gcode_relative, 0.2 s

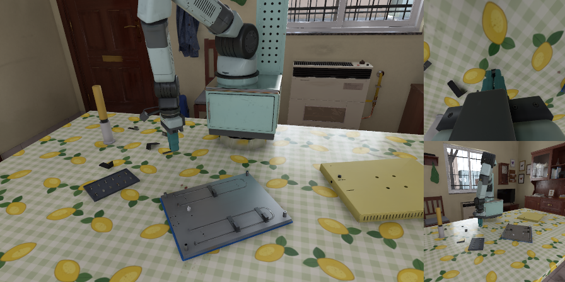R 197 -223 805, 0 0 -100, 73 69 0, 7. Camera 1001 154 1282, -85 -25 -46, -26 96 -4

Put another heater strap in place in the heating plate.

G91 G1 X27.9 Y20.2 Z20.9 A-0.1 B0.0 C-11.4 S0.0
